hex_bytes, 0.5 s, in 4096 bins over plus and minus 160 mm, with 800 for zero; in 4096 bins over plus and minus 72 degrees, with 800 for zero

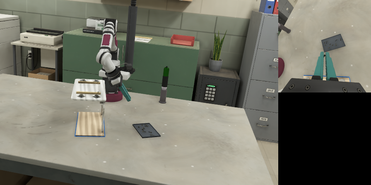R -8 505 1403, 51 83 24, 2 26 -96, 6. Camera 669, 3 32 95, 100 -9 0

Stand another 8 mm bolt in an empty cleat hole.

70686640A74CA0381CFFC
